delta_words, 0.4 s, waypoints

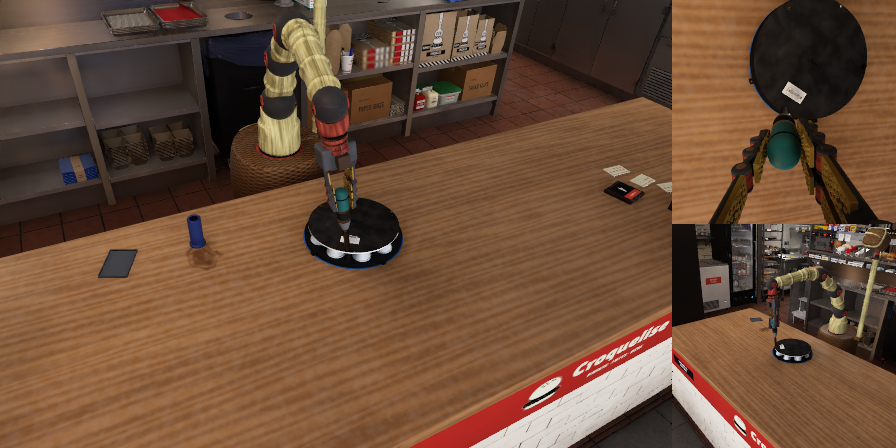R 41 760 1091, 14 99 6, 89 -15 44, 35. Base. Camera 988, 2 61 79, 100 -3 0

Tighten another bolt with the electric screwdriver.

R right 9 down 1 away 4 tipnear 2 tipleft 2 close 35 B500500500
